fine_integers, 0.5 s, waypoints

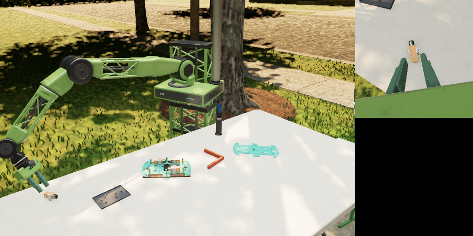R 1024 -167 812, -14 58 -80, 97 23 0, 32. Base. Camera 1646 923 1641, -78 -47 -41, -51 86 -2
102421,-16696,81238,-16137,-20277,-5303,3209,0,0,0

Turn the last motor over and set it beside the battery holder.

101364,-12445,80833,-19347,-24445,-257,2883,-4,-5,0
